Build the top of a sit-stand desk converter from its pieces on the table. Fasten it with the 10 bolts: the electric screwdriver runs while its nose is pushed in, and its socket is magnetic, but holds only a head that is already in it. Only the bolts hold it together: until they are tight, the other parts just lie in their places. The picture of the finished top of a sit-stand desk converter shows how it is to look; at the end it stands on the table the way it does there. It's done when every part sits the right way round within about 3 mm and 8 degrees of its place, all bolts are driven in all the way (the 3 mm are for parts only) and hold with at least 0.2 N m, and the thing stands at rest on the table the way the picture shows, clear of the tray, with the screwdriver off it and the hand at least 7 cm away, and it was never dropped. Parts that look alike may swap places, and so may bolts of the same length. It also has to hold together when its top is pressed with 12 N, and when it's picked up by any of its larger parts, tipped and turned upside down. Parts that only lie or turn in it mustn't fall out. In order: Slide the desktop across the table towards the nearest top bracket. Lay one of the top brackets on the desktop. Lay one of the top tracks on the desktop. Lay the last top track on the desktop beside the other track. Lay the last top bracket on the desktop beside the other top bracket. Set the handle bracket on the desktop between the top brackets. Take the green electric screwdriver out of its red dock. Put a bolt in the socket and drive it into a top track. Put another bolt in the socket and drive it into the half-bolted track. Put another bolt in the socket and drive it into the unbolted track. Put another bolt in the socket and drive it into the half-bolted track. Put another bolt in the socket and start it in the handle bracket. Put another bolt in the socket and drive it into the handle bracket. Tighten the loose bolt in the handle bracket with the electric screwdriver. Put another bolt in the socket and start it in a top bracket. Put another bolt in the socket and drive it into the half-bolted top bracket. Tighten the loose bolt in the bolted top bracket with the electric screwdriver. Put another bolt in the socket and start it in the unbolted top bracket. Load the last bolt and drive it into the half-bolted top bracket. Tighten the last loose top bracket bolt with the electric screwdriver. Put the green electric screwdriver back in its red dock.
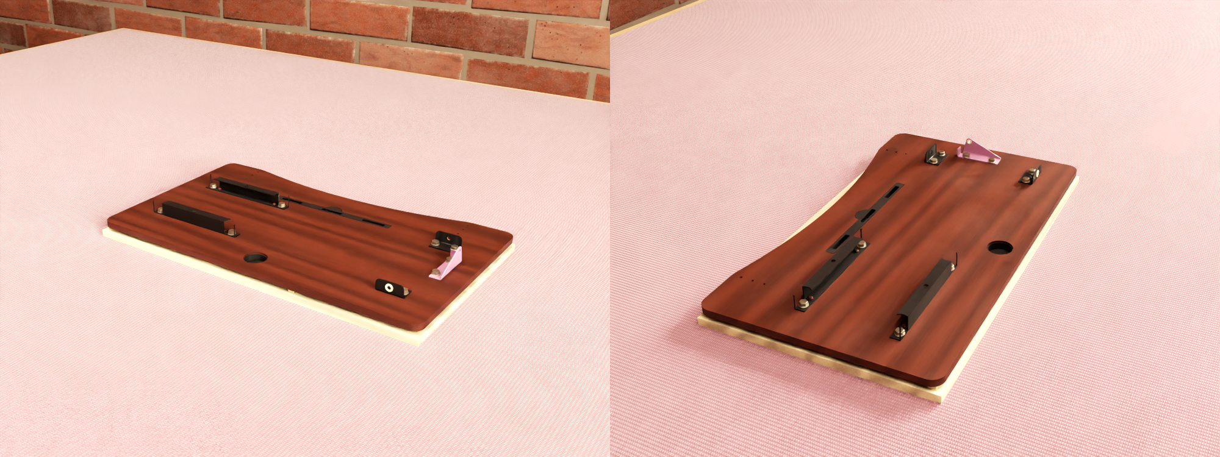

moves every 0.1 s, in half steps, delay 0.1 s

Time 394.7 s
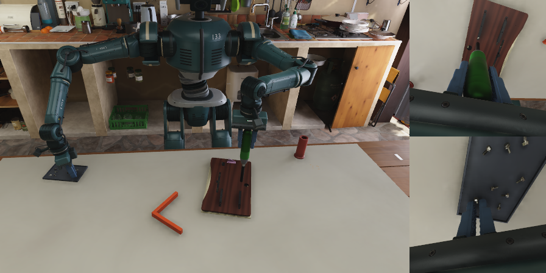C534 R369695467513599504464501593008e369591521 L538640445500600500401500512033e593591496

R499506502
R500500500
hold
hold
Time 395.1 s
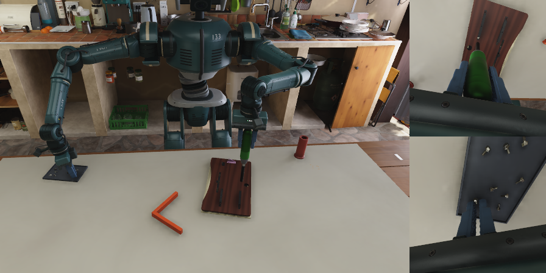C534 R369695467513599504464501593008e369591521 L538640445500600500401500512033e593591496

hold
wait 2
R500500500500500500492
hold
hold
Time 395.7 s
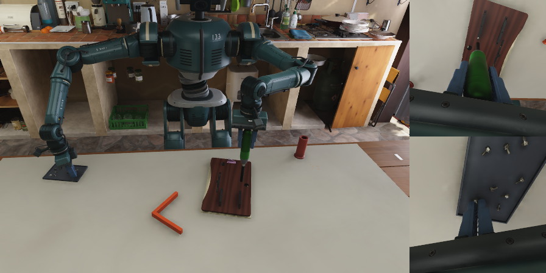C534 R369695467513599504464501593003e369591521 L538640445500600500401500512033e593591496

hold
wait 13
R500498500 L497498500
R499482502 L484494505
R502464501500498500500 L465488511
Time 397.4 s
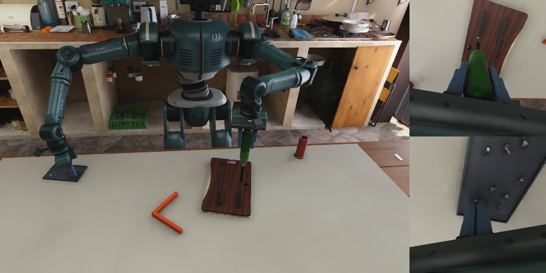C534 R369695467513599504464501593002e369591521 L538640445500600500401500512033e593591496

R517456500497486493500 L440480518
R537460497495468486500 L424476524
R555474495492452480500 L412474525
R571488497489442475500 L408474525
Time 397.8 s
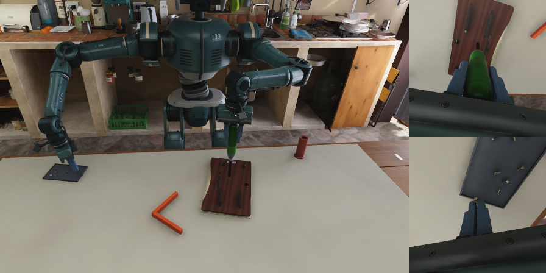C534 R376686466520598504445508583002e367588525 L522635450500600500401500512033e584589491

R576498498486438472500 L408474525
R577500496483438473500 L411474524
R578498495478438472500 L412476525
R581496494476440472500 L414478524
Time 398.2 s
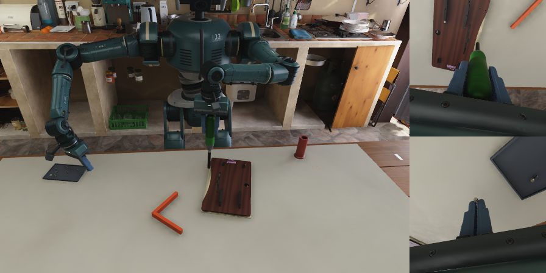C534 R392685465537593505418530548002e368590523 L502630456500600500401500512033e570587487

R580496496473440473500 L412476523
R578498497471442472500 L415474522
R578496497468444469500 L414476524
R577494496467446471500 L418484525
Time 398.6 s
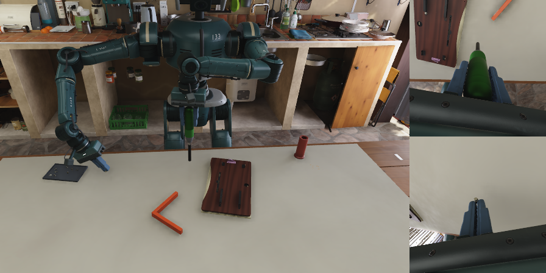C534 R407685464551586506414550508002e369592521 L486626460500600500401500512033e558584485

R575496495463446473500e511512481 L442510519
R575498495461448472500 L469534509
R578498495459450471500 L489540505
R577498496457452471500 L496530502
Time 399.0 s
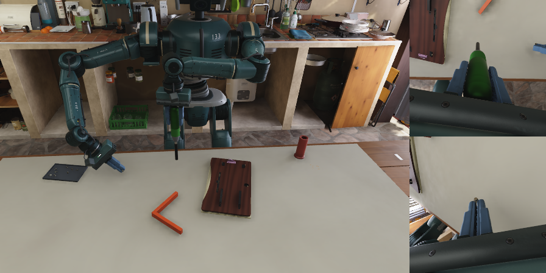C534 R424684463565575507432562462002e371595517 L475630463500600500401500512033e547584485

R576494498452454470500 L499512502
R576492498452456470500
R574494497449458471500 L500498500
R570496496447460471500
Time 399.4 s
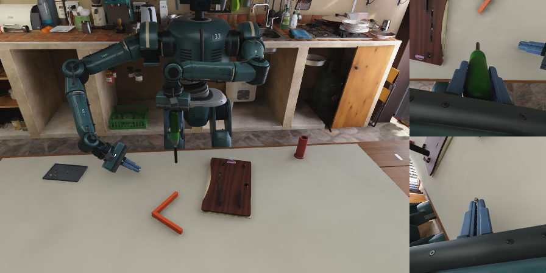C534 R442683462579561507469550419002e375604514 L475633464500600500401500512033e547587485

R568494495447464471500
R571492494447466471500
R577494496447470471500e526538484
R578498497450474474500
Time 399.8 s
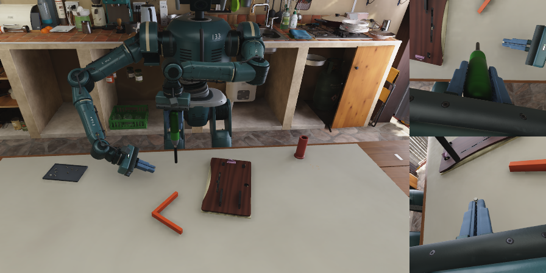C534 R455682461587548507496522402002e379610512 L475633464500600500401500512033e546587485

R576500498466484483500
R572498500483492493500
R556500504494496498500
R536500504
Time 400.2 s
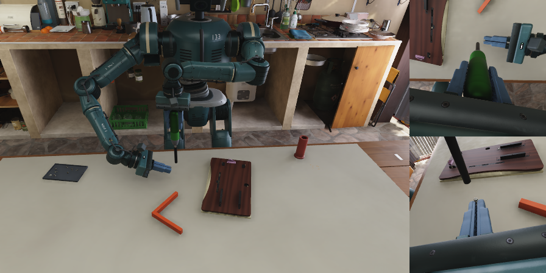C534 R472681461591540508508500400002e386618508 L475633464500600500401500512033e546587485

R518500503
hold
hold
hold
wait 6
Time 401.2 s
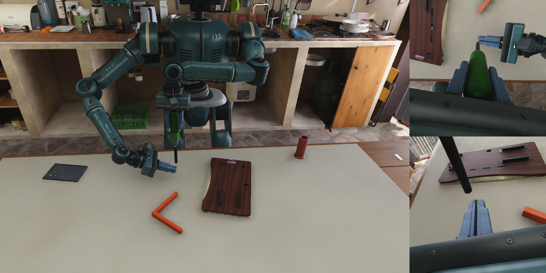C534 R475681462591540508508500400002e386618507 L475633464500600500401500512033e546587485

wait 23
L500500500
L500504497
L499506494
L499506494
L498506496
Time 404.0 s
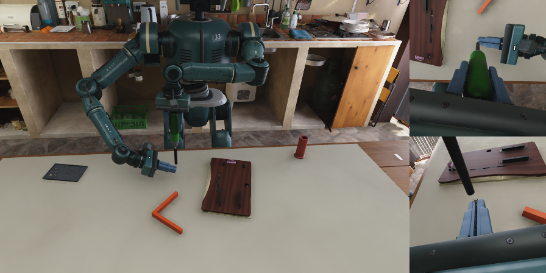C534 R475681462591540508508500400002e386618507 L475634463500600500401500512033e546587485

L498506496
L497508498
L498508499
L500506500
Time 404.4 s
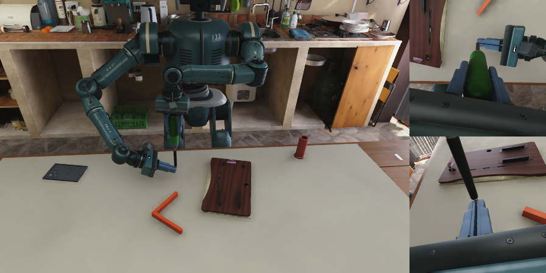C534 R475681462591540508508500400002e386618507 L474636462500600500401500512033e545588486

L502504501
L502502501
hold
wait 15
L500498500500492500500
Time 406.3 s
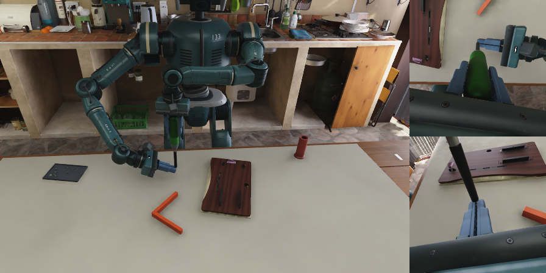C534 R475681462591540508508500400002e386618507 L475637462500600500401500512033e546589486

L501500498500476500500
L503502500500464500500
L502502501500462500500
L500500503500462500500
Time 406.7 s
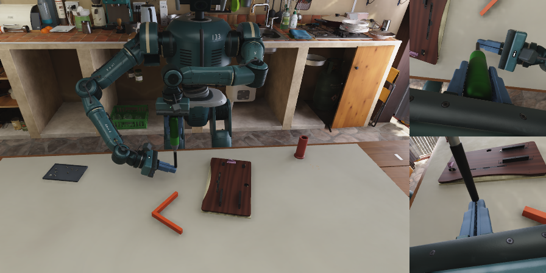C534 R475682462591540508508500400002e386618507 L475638462500600500400500497033e546589486

L499500502500462500500
L497500500500462500500
L498500499500462500500
L498500499500460500500
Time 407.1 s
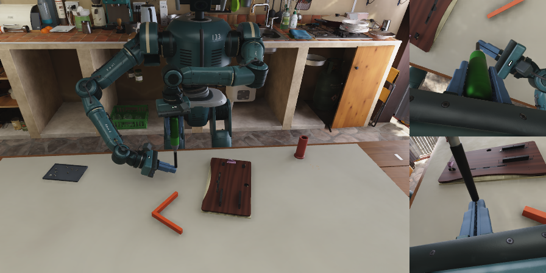C534 R475682462591540508508500400002e386618507 L475638462500600500405500469033e546589486

R500498500 L501500498500460500500
L503500500500462500500
L503500500500462500500
L502500501500462500500
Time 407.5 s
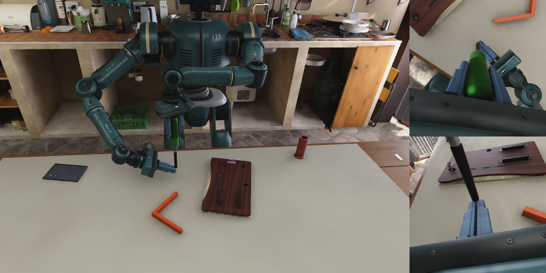C534 R475682462591540508508500400002e386618507 L475638462500600500420500440033e546590486

L500500503500462500500
L499500502500462500500
L497500500500462500500
L497500500500462500500
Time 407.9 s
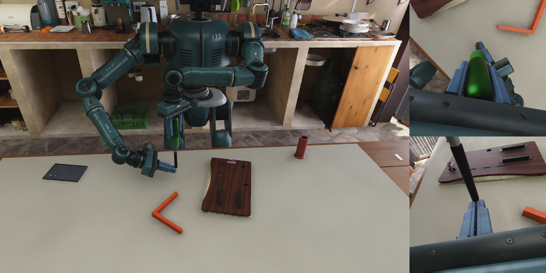C534 R475682462591540508508500400002e386618507 L475638462500600500437500422033e546590486

L500500500500462500500
L500498500502492501500
L501500498502544501500
L500500500500580500500
